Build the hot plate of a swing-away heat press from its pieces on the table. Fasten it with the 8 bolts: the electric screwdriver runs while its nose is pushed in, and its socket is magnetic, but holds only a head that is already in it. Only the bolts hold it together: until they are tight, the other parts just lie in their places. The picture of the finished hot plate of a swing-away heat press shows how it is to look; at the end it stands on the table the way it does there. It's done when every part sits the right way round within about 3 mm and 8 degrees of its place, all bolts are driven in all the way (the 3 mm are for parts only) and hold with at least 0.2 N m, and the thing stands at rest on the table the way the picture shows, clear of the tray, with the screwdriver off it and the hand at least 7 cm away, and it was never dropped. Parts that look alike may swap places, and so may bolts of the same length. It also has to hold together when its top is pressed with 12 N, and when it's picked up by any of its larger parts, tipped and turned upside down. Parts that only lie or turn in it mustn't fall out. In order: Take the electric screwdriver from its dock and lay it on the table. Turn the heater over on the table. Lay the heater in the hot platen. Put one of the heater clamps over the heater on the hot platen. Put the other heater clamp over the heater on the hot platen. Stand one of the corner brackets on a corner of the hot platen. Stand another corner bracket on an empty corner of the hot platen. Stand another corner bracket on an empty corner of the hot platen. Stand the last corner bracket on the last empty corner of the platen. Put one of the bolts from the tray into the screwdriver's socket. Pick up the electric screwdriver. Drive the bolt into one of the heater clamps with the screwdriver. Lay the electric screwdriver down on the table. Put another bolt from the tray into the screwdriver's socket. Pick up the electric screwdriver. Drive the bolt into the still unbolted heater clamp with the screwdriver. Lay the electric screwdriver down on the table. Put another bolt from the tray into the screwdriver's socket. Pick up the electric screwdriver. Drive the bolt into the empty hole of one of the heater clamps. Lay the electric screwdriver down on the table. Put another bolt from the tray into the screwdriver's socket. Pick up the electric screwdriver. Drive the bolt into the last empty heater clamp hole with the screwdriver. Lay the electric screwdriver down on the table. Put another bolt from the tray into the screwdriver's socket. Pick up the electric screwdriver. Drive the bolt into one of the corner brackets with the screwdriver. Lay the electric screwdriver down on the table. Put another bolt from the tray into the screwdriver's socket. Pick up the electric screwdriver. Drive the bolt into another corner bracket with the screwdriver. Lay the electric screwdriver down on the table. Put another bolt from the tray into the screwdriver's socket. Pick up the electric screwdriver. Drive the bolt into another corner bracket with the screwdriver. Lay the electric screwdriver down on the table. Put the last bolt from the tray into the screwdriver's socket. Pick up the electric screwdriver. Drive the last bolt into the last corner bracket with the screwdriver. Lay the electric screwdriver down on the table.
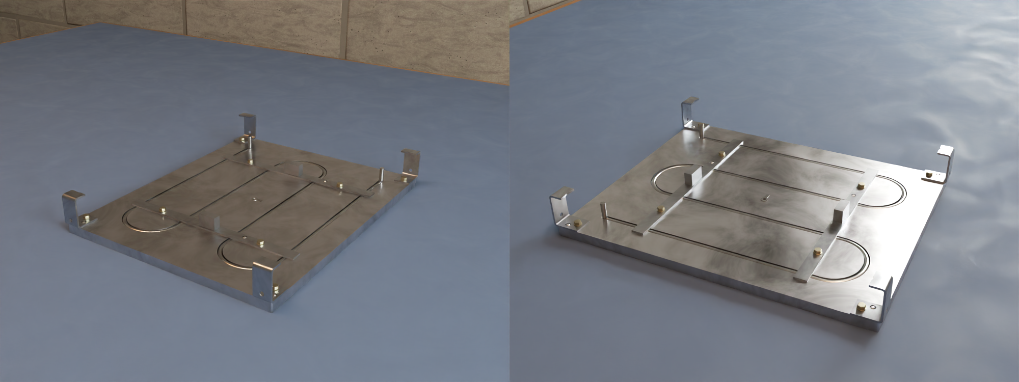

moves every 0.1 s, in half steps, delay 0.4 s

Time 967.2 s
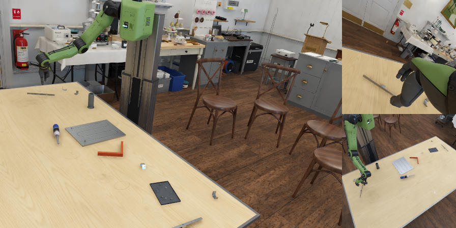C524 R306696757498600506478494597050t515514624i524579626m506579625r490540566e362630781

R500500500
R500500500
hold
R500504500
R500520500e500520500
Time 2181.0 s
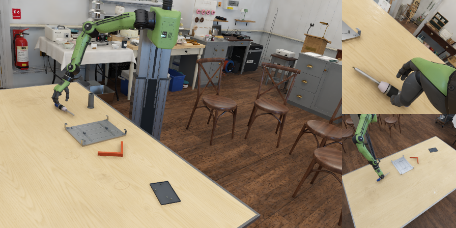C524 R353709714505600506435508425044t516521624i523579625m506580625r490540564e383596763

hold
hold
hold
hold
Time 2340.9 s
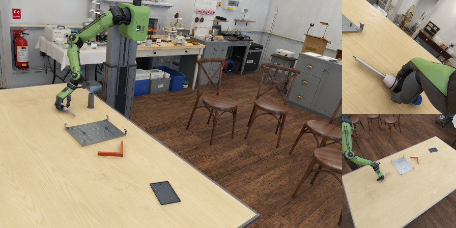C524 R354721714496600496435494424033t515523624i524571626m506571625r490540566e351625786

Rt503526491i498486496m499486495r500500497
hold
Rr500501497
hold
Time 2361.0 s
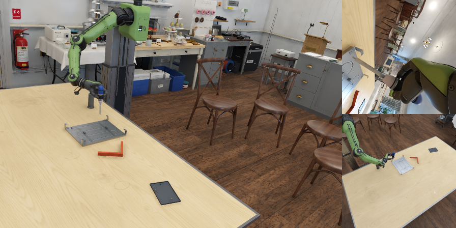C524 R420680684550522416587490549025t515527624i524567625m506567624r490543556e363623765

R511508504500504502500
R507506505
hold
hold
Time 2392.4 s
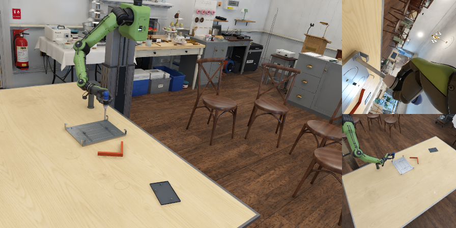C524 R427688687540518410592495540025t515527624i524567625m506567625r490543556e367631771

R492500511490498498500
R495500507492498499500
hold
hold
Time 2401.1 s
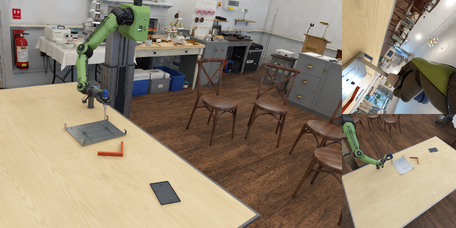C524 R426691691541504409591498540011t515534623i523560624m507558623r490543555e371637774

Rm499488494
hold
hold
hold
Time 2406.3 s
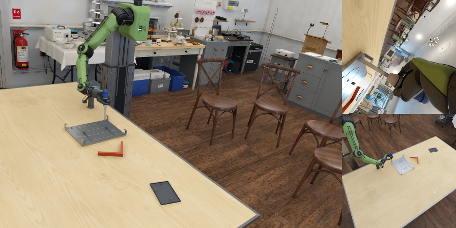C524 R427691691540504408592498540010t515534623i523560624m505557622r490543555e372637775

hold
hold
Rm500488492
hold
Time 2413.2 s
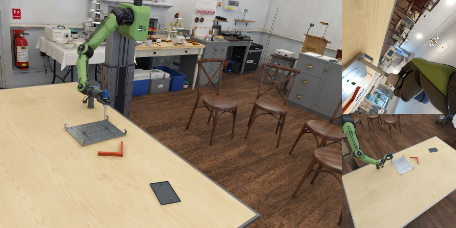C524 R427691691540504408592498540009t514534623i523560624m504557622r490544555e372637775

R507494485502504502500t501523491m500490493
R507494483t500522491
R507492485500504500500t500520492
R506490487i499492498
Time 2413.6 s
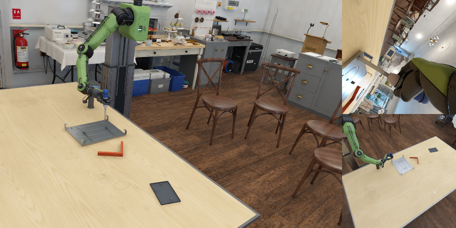C524 R427691689540504408592497539009t514535623i523560624m506557622r490543555e372637774

R505488493500500500500t499520493i498491498m500488494
R501488496502496500500
R498486498502494500500i498491497
R494484501500494500500
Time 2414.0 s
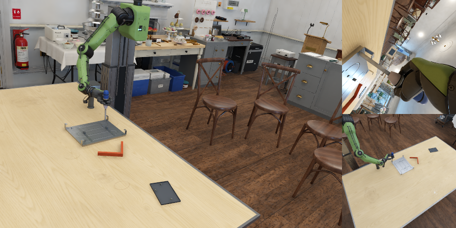C524 R428690686537505407593498537007t515536622i523559624m506557621r490543556e373637773

R491480505500492500500i499491497
R490482512500490498500i499492497
R489486518500490498500
R489492518500492500500
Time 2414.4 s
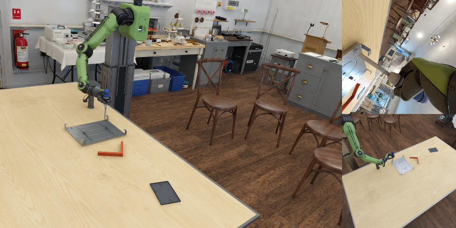C524 R428687685539506408592498539007t515536623i523558624m508557622r490543556e372635771

R491496517500494500500i499493498
hold
R499498504
Rt500520492
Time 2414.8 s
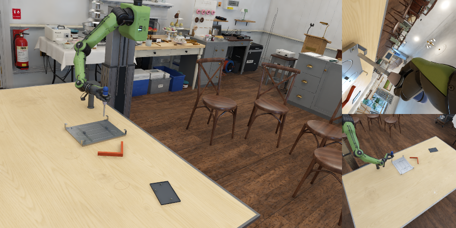C524 R426684688546505411589497545006t515536623i523558624m508557622r490543556e369632771

hold
hold
hold
hold
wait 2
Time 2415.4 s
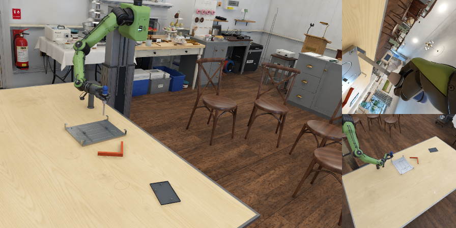C524 R425684689547505412588497547006t515536623i523558624m508557622r490543556e367631771

Rt501520492
hold
hold
hold
hold
Rm498488493
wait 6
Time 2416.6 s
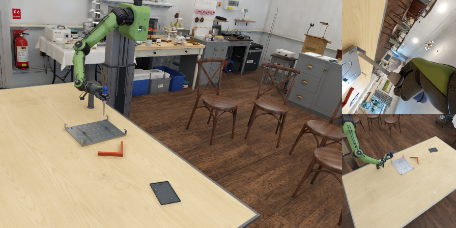C524 R425684689547505412588497547006t516537623i523559624m508556622r490543556e367631771

Rm497487493
hold
hold
Rm499488493
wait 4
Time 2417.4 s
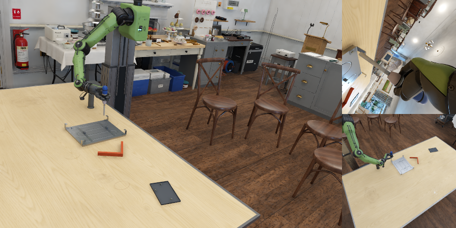C524 R425684689547505412588497547006t516537623i523559624m506556622r490543555e367631771

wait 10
Rt500519493
hold
hold
hold
hold
hold
hold
hold
R500486502498496500500
R498466502498488498500
R493462491506488503500
R488474476518496511500
R486488465526504515500
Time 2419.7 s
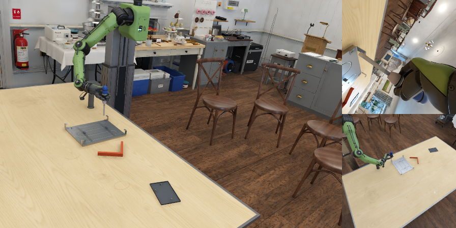C524 R425684689547505412588497547006t515536623i523559624m506556622r490543555e367631771

R482498464530512517500
R479504466530516517500
R477506470528518515500
R476506474528520513500
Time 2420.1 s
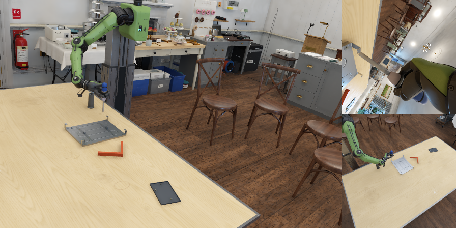C524 R424679687553511416585497553006t515536623i523559624m506556622r490543555e363625767

R475506478528522513500
R475508479529524511500
R474508483527524509500
R474510485525524508500
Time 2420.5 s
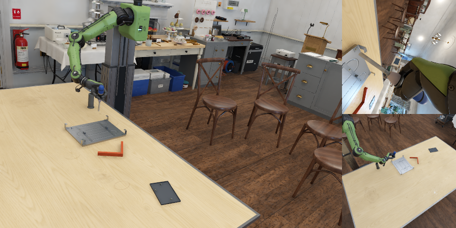C524 R419680680542534416590496543006t515536623i523559624m506556622r490543555e360617762

R474508487525526506500
R475510492526528504500
R474508496524530504500
R474508498522530504500
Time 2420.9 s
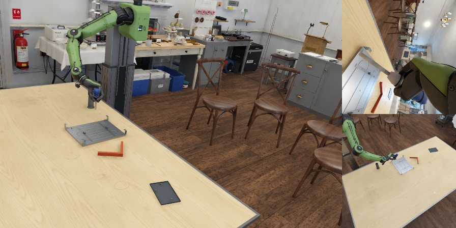C524 R413683676525553419596496527006t515536623i523559624m506556622r490543555e359610759

R472508497520530501500t499519493
R472510499520532499500
R473510502518532499500
R473512505518532499500
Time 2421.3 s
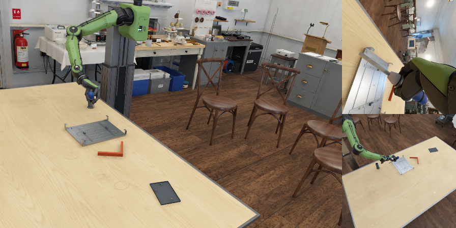C524 R407686674507568427600496507006t515536623i523559624m506556622r490543555e358606756

R472510507517532497500
R472510507517534497500
R472512509515534496500
R472512509513534494500
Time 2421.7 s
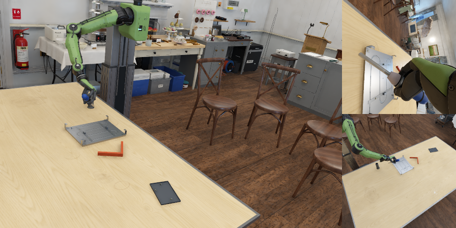C524 R400688674492578438599497483006t515536623i523559624m506556622r490543556e357603755

R472512511513534494500
R473512514511534494500
R473512514511534494500
R473512516509536493500
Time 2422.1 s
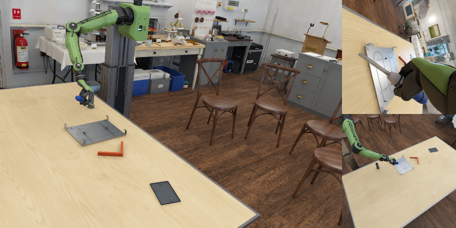C524 R394691676480585451592498460006t515536623i523559624m506556622r490543556e356601755

R471510515509536493500
R471510517508536491500t500520493
R471512517508536491500
R472512520506536491500
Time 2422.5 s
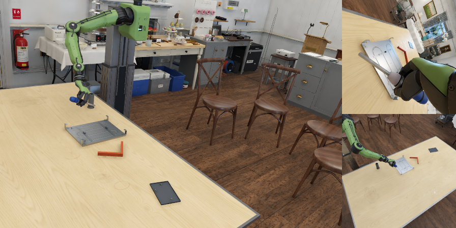C524 R388695679474590464579498438006t515536623i523559624m506556622r490543556e356600756

R472512520506534491500t500520492
R472512522504534490500
R472514524503536492500
R473514526503536492500
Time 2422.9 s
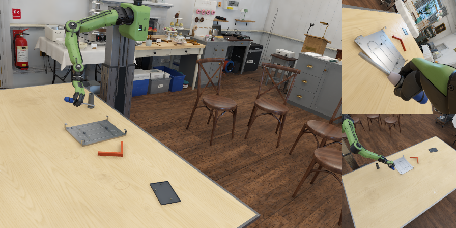C524 R381698684472593476560498420006t515536623i523559624m506556622r490543556e355600757

R471514526502536490500
R471514526502536490500
R469514527502536490500
R475512526501530492500
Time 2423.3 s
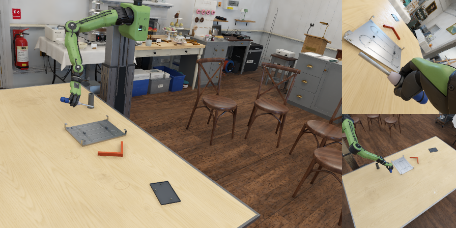C524 R376701688473595487537497407006t515537623i523559624m506556622r490543556e354600759

R482510523501524494500
R487506518499520496500
R487506516499518496500
R487506516499518496500
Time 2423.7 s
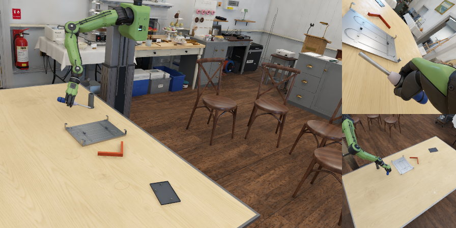C524 R370704694478597494512497401006t515537623i523559624m506556622r490543556e352602762

R485506518499518496500t501519492
R485506518499518496500
R485506518499518496500
R485506518499518496500
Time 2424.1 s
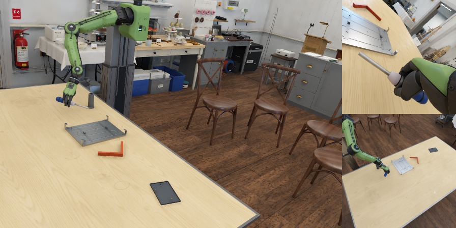C524 R366707698481598497496496400006t515537623i523559624m506556622r490543556e352603764

R487506518499518496500
R487506518499518496500t500519493
R487506518499518496500
R485506518499518496500
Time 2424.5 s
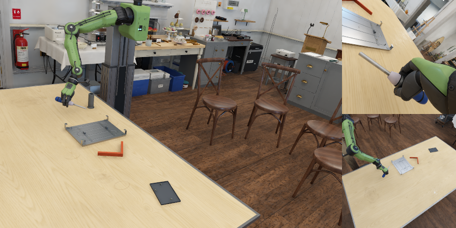C524 R363708702484599498483496402006t515537623i523559624m506556622r490543556e351604766

R484506520499518496500
R486506520499518496500
R488506520499518496500
R484508524497520495500
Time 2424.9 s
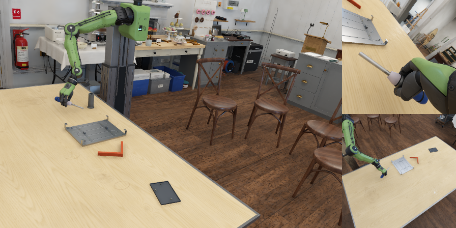C524 R361710706488599499470495405006t515537623i523559624m506556622r490543556e350605768

R480512531497526493500
R483510528497522495500
hold
hold
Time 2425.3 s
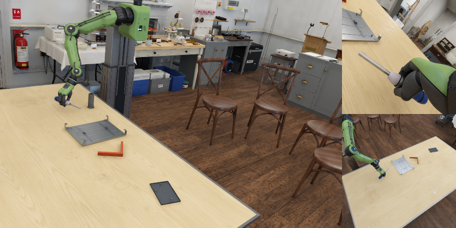C524 R358712710491600499458495410006t515537623i523559624m506556622r490543556e350606771

R502498500500500500500
hold
hold
hold
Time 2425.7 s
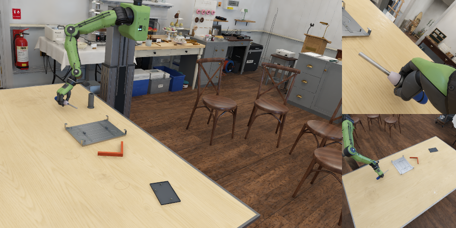C524 R355714714494600498446495416006t515537623i523559624m506556622r490543556e349608774

Rt501519493
hold
hold
hold
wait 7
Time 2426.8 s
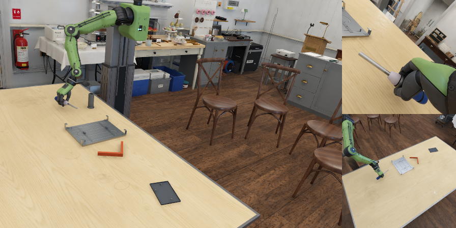C524 R355714714494600498446495416006t515537623i523559624m506556622r490543556e349608774

Ri500493498
hold
hold
hold
Ri499494498
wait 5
Rm499488492
hold
hold
Rt502520493m499488493
hold
hold
Ri498493498
hold
hold
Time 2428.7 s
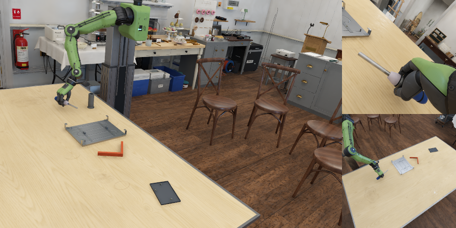C524 R355714714494600498446495416006t515536623i524558624m506556622r490543556e349608774

Rt501519492i499492497
hold
hold
hold
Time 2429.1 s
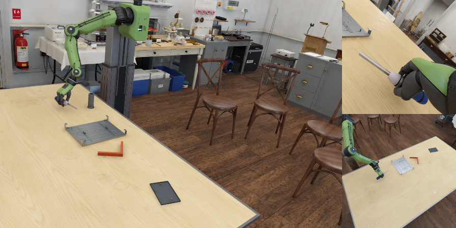C524 R355714714494600498446495416006t515537623i524559624m505556622r490543555e349608774

Rt501519493i499493498
hold
hold
hold
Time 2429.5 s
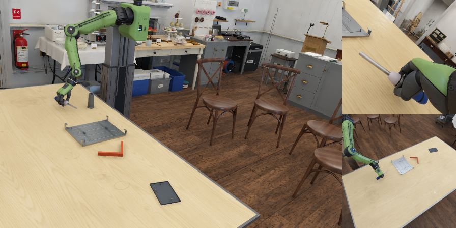C524 R355714714494600498446495416006t515537623i524559624m505556622r490543556e349608774

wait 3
R500500502
R500506502502498500500
R500514502502496498500
R500520502502496498500
R500522502502498498500
R502520500
R502516500
R500512500t500519493
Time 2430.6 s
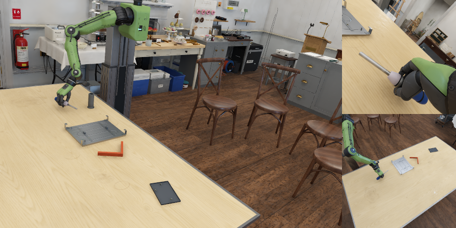C524 R355716714494600499447496415006t515537623i524559624m505556622r490543555e350610775

R500508500
R500504500
hold
hold
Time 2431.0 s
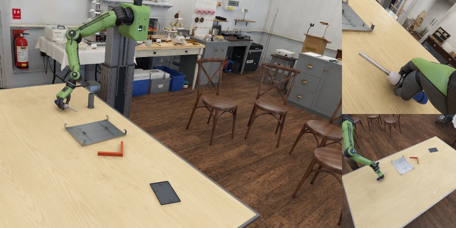C524 R355720715495600500447498415006t515537623i524559624m505556622r490543555e352615777

hold
hold
Rt501518493m500489493
R500500500500500500500t500509497i499496499m500494497
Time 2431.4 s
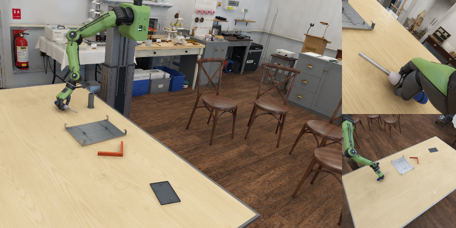C524 R355722715495600500447498415006t515537623i524558624m505556622r490543556e353617778

Rt500499500i500501500m501500500
Rt500498500i500502500m500501500
Rt500498500m500502500
Ri500501500
Rm500500499
Rt500496500i500503500m500501499
Rt500497501i500502500m500500499
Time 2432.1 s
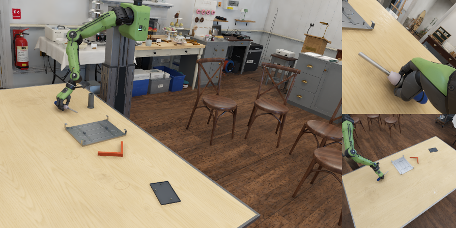C524 R355722715495600500447498415009t515535623i524560624m505558623r490543556e353617778

Rt500491502i500506501m500506501r500498503
Rt500490502i500508501m501508502r500499503
Rt500488502i500508501m501509502r500499506
Rt500488502i500506501m501506502r500499506
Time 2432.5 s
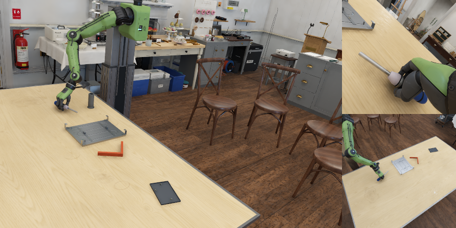C524 R355722715495600500447498415012t515534622i524562624m505560622r490543556e353617778

Rt500487502i500505501m501506501r500499506
R502502500t500487501i500504500r500499504
Rt500481500i500507500m500505500
Rt500481500i500503500m500503500
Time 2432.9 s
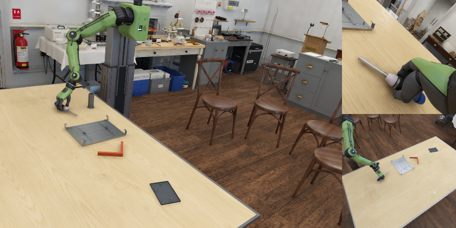C524 R355722715495600500447498415027t515529623i524570625m506570625r490541561e352617778

Rt501483500i500501500m500501500
Rt501487500m500501500
Rt501484499i500506500m500507500
Rt501486499i500508500
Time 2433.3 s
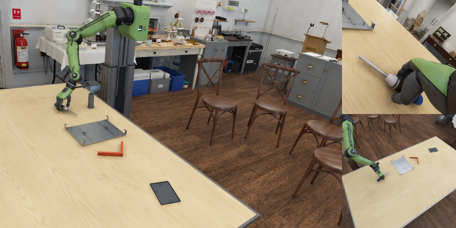C524 R355722715495600500447498415043t515518624i524577626m506576626r490540566e352616778

Rt500489499i500508500
Rt500498500i500504500m500500499
Rt500516502i500495500m500494499r500500499
Rt501529500i499489499m500489498r500500497
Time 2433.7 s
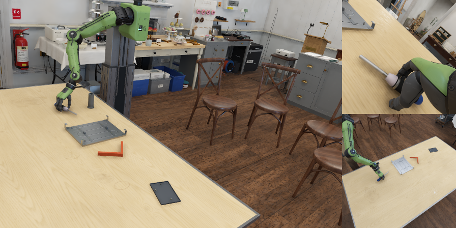C524 R355722715495600500447498415061t516504624i524579626m506581626r490540566e352616778

Rt501536497i499486498m500487497
Rt502533496r500500497
Rt499492500i501511501m500511502r500500503
Rt499480501
